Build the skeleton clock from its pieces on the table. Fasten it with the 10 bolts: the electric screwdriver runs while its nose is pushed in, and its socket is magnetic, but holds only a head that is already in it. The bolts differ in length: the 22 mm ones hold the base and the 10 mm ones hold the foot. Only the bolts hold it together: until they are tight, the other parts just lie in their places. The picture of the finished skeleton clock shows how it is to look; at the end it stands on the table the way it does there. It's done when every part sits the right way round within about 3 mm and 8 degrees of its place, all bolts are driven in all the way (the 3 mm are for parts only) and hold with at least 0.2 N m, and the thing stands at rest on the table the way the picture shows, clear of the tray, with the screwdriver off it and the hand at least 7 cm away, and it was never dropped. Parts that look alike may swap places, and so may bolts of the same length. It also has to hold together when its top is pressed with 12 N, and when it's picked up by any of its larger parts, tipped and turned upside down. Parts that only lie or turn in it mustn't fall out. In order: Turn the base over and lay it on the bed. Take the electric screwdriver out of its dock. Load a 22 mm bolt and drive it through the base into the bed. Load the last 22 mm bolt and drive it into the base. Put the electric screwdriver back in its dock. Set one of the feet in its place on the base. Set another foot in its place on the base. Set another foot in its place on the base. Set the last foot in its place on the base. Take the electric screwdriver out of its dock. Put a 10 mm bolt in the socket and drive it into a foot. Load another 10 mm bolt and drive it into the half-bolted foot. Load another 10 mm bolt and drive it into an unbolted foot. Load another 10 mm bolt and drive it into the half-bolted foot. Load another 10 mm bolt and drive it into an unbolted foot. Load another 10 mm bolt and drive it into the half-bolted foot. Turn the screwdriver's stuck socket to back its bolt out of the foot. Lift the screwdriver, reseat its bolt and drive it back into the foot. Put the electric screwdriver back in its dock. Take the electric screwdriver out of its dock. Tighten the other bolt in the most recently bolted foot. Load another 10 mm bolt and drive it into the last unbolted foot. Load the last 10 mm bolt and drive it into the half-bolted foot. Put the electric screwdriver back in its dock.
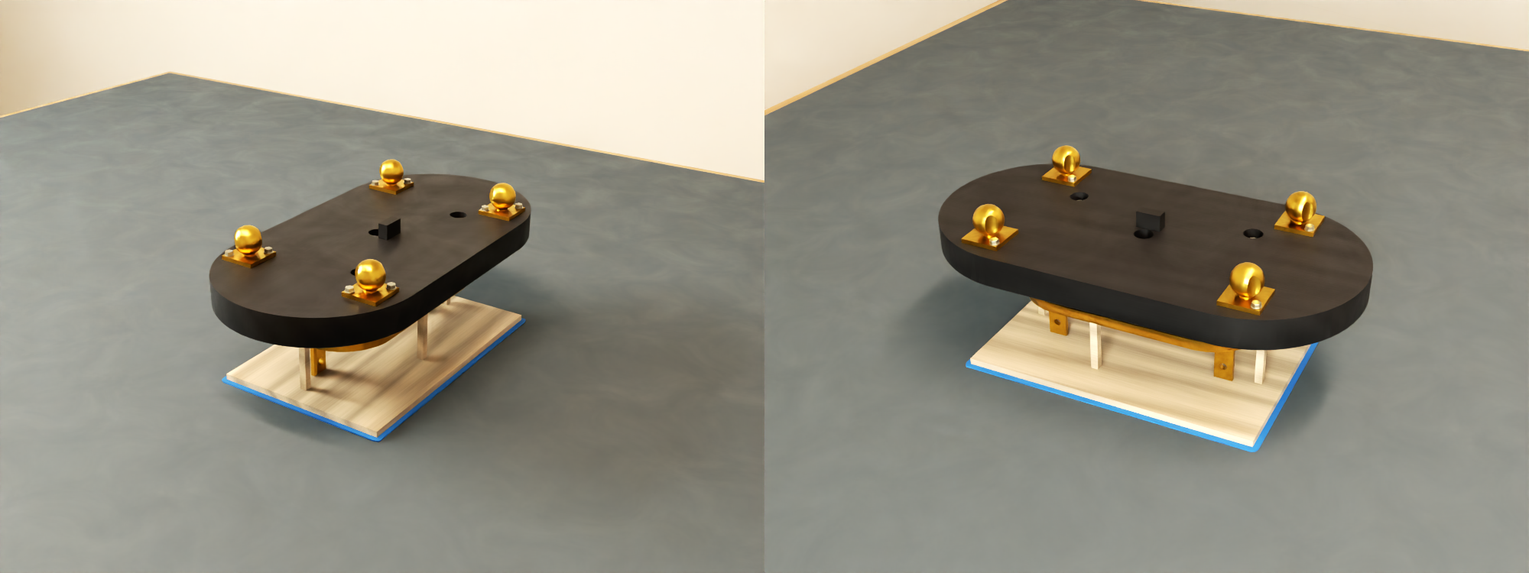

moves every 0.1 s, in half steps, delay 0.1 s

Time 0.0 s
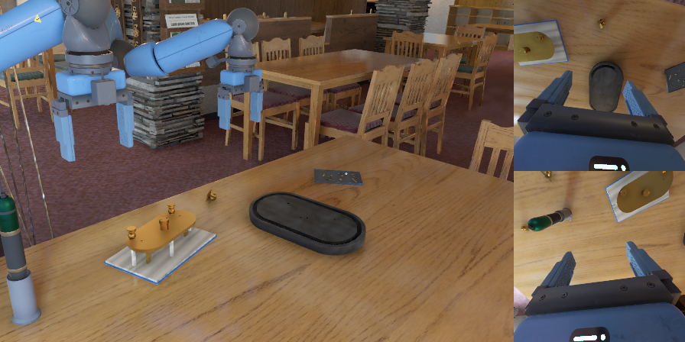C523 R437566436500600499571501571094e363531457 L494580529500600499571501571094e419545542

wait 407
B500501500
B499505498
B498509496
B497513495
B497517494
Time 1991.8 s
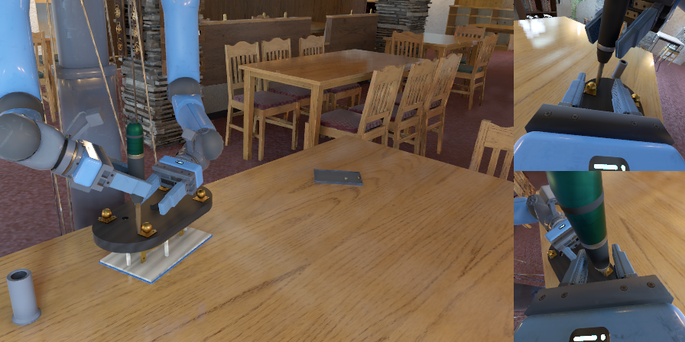C523 R450588453575551541545506411045e374569501 L450602460457525413410493542050e452574585

hold
hold
hold
hold
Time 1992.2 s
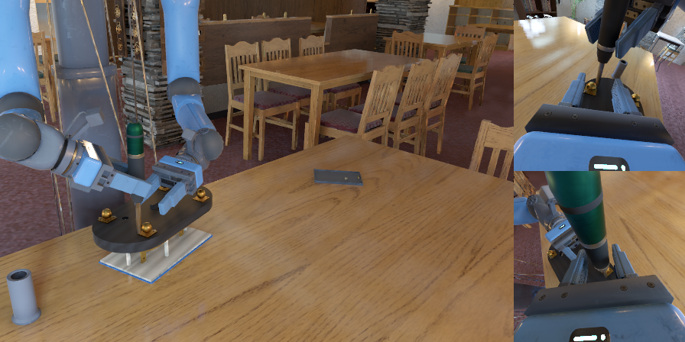C523 R450588453575551541545506411045e374569501 L450602460457525413410493542050e452574585

hold
hold
hold
hold
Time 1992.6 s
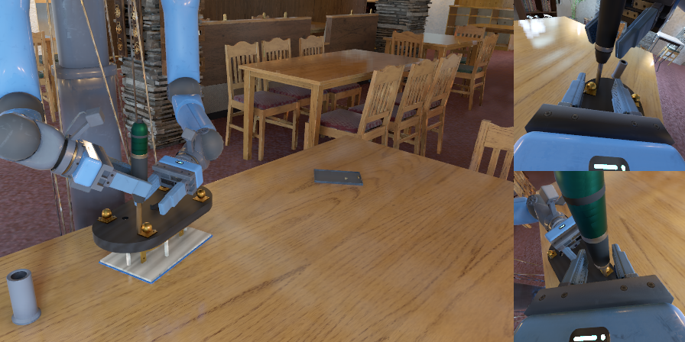C523 R450588453575551541545506411045e374569501 L450602460457525413410493542050e452574585

hold
hold
hold
hold
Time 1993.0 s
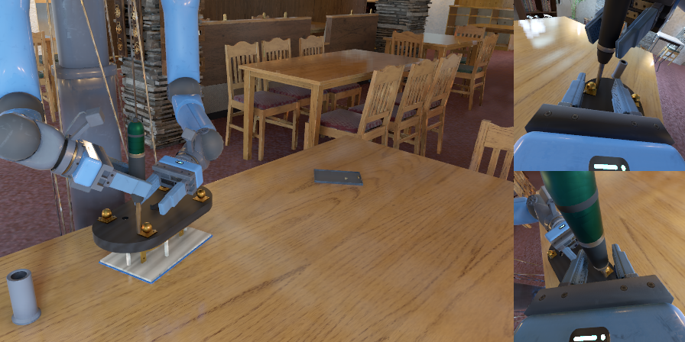C523 R450588453575551541545506411045e374569501 L450602460457525413410493542050e452574585

hold
hold
hold
hold
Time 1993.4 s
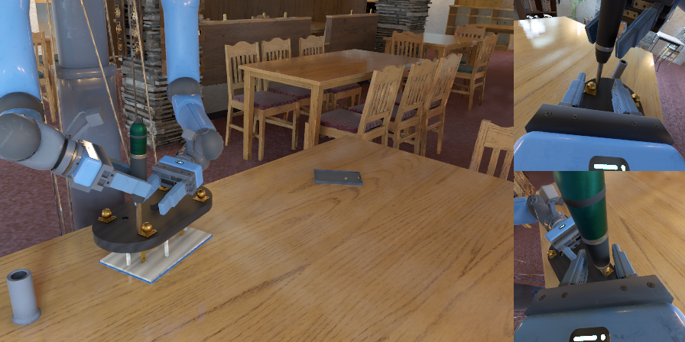C523 R450588453575551541545506411045e374569501 L450602460457525413410493542050e452574585

hold
hold
hold
hold
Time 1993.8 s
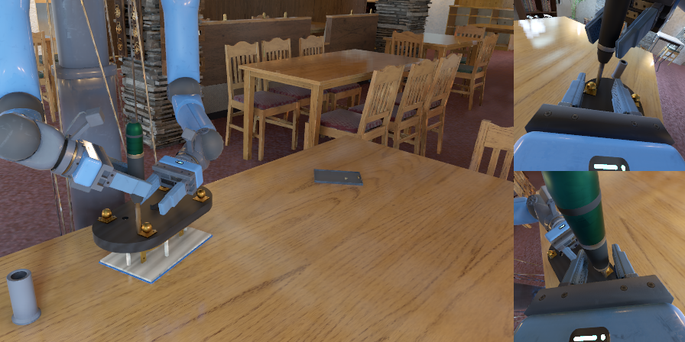C523 R450588453575551541545506411045e374569501 L450602460457525413410493542050e452574585

hold
hold
hold
hold
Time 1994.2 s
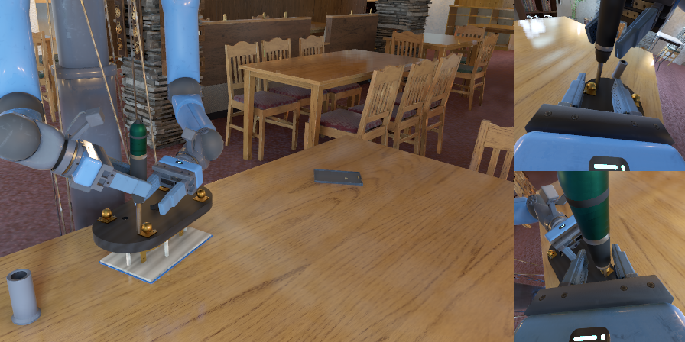C523 R450588453575551541545506411045e374569501 L450602460457525413410493542050e452574585

hold
hold
hold
hold
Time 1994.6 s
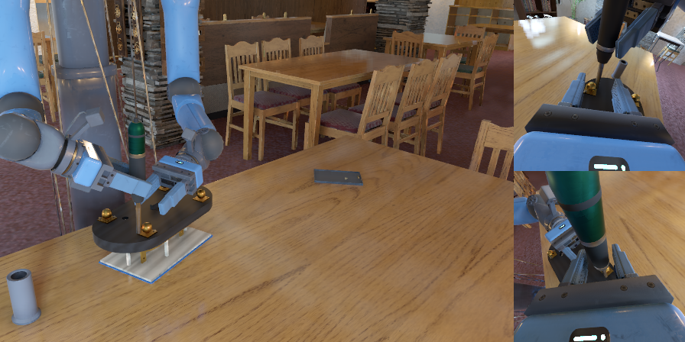C523 R450588453575551541545506411045e374569501 L450602460457525413410493542050e452574585

hold
hold
hold
hold
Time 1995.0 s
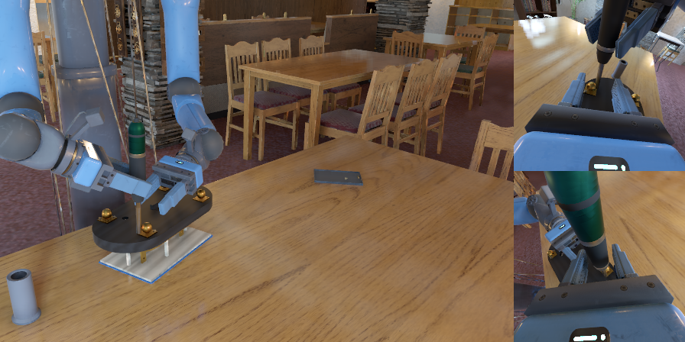C523 R450588453575551541545506411045e374569501 L450602460457525413410493542050e452574585

hold
hold
hold
hold
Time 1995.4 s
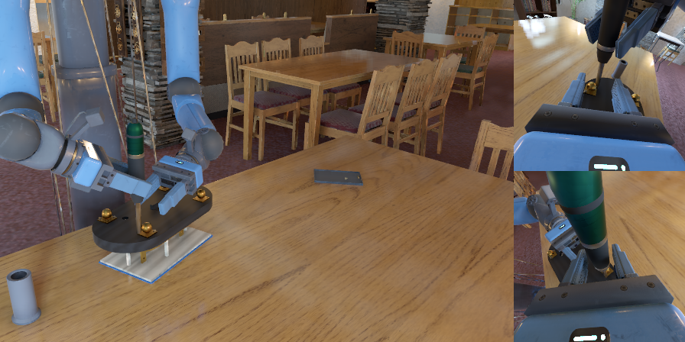C523 R450588453575551541545506411045e374569501 L450602460457525413410493542050e452574585

hold
hold
hold
hold
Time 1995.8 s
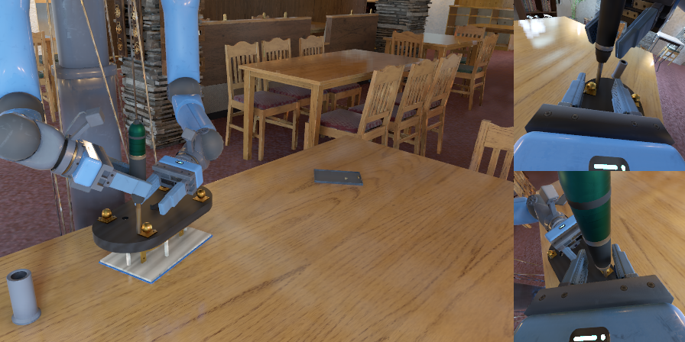C523 R450588453575551541545506411045e374569501 L450602460457525413410493542050e452574585

hold
hold
hold
hold
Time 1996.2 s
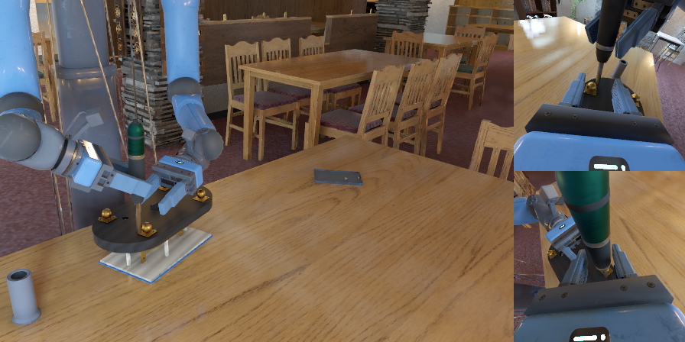C523 R450588453575551541545506411045e374569501 L450602460457525413410493542050e452574585

hold
hold
hold
hold
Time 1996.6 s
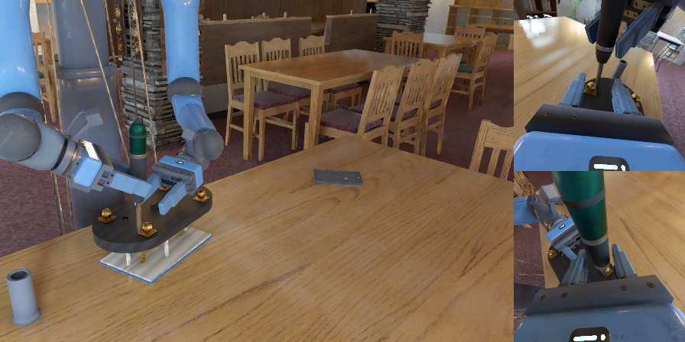C523 R450588453575551541545506411045e374569501 L450602460457525413410493542050e452574585

hold
hold
hold
hold
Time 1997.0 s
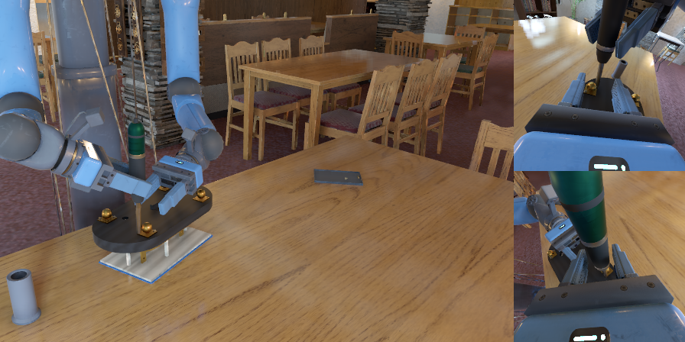C523 R450588453575551541545506411045e374569501 L450602460457525413410493542050e452574585

hold
hold
hold
hold
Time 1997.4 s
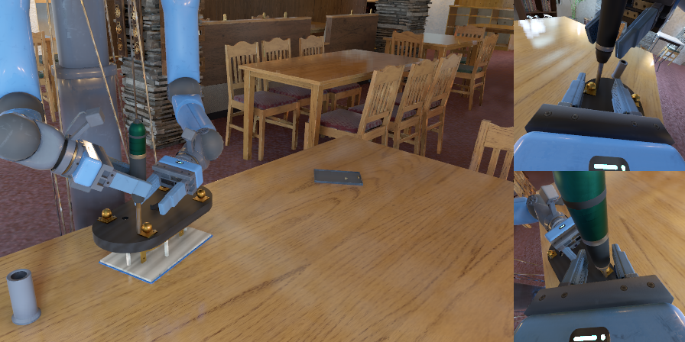C523 R450588453575551541545506411045e374569501 L450602460457525413410493542050e452574585

hold
hold
hold
hold
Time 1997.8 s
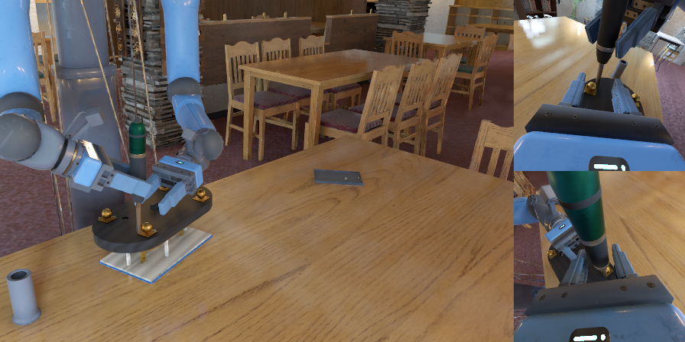C523 R450588453575551541545506411045e374569501 L450602460457525413410493542050e452574585

hold
hold
hold
hold
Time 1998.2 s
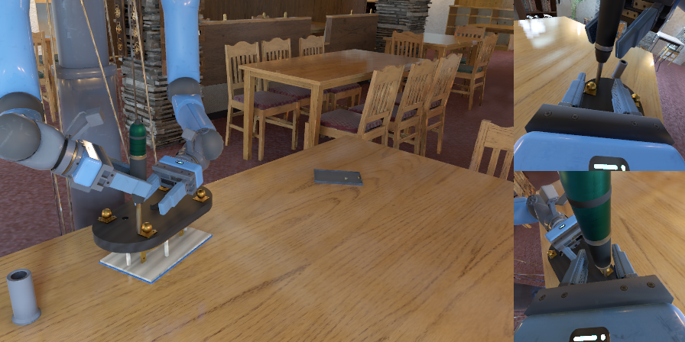C523 R450588453575551541545506411045e374569501 L450602460457525413410493542050e452574585

hold
hold
hold
hold
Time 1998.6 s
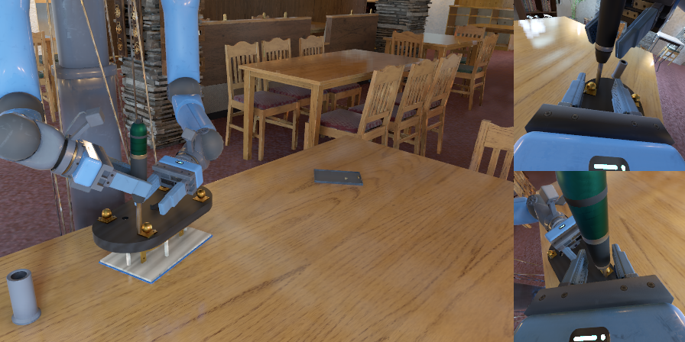C523 R450588453575551541545506411045e374569501 L450602460457525413410493542050e452574585

hold
hold
hold
hold
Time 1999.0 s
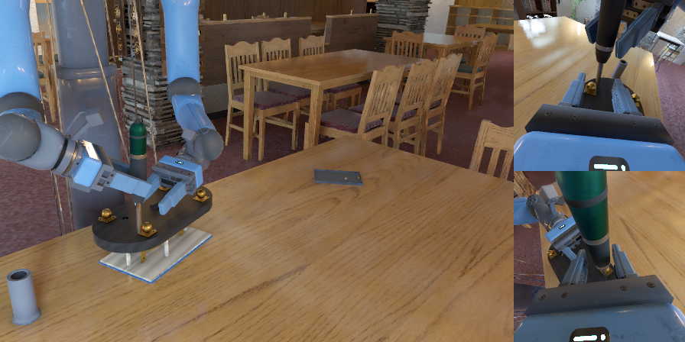C523 R450588453575551541545506411045e374569501 L450602460457525413410493542050e452574585

hold
hold
hold
hold
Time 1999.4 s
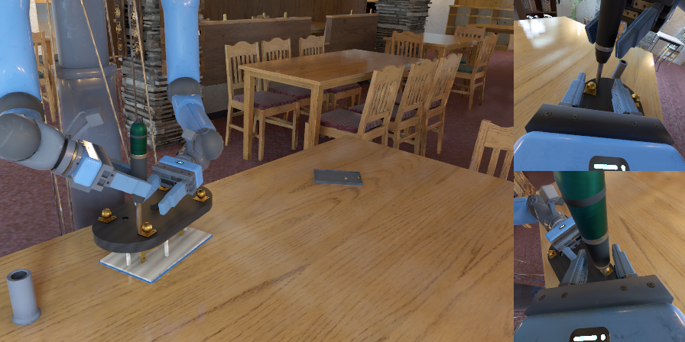C523 R450588453575551541545506411045e374569501 L450602460457525413410493542050e452574585

hold
hold
hold
hold
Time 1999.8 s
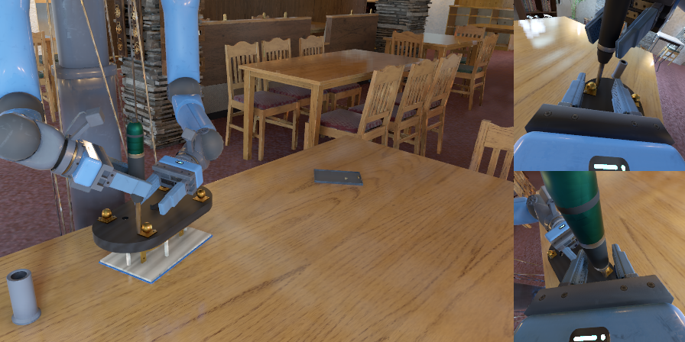C523 R450588453575551541545506411045e374569501 L450602460457525413410493542050e452574585

hold
hold
hold
hold
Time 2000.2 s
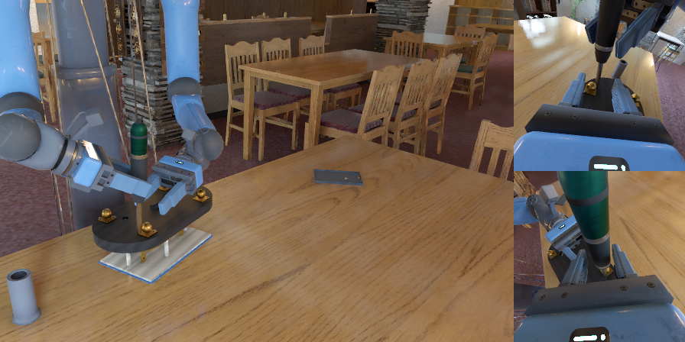C523 R450588453575551541545506411045e374569501 L450602460457525413410493542050e452574585

hold
hold
hold
hold
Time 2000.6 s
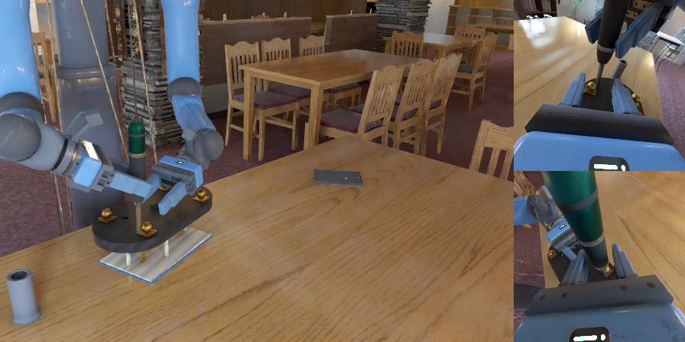C523 R450588453575551541545506411045e374569501 L450602460457525413410493542050e452574585

hold
hold
hold
hold
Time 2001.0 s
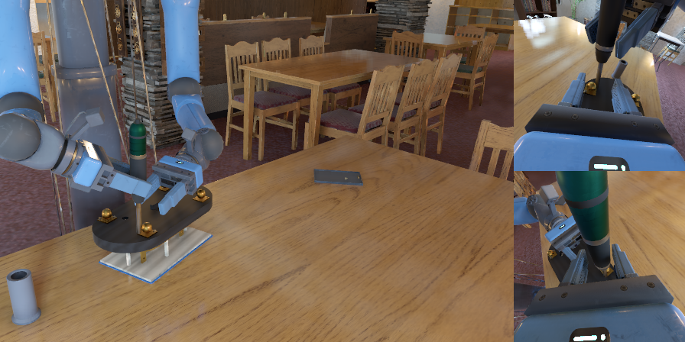C523 R450588453575551541545506411045e374569501 L450602460457525413410493542050e452574585

hold
hold
hold
hold
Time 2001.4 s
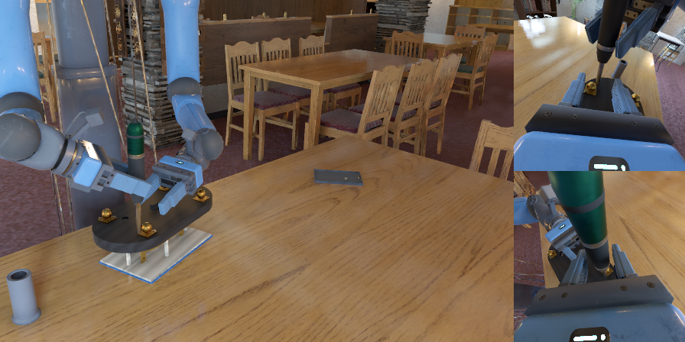C523 R450588453575551541545506411045e374569501 L450602460457525413410493542050e452574585

hold
hold
hold
hold
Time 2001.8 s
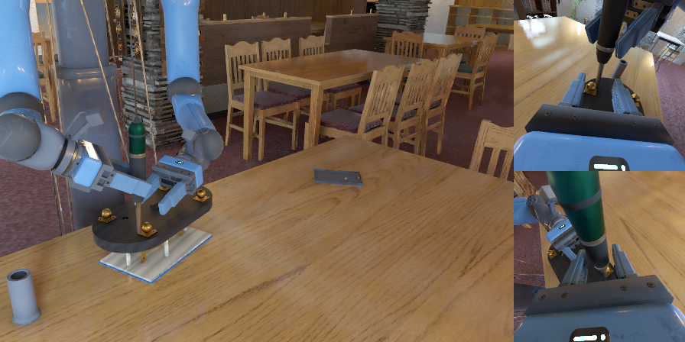C523 R450588453575551541545506411045e374569501 L450602460457525413410493542050e452574585

hold
hold
hold
hold
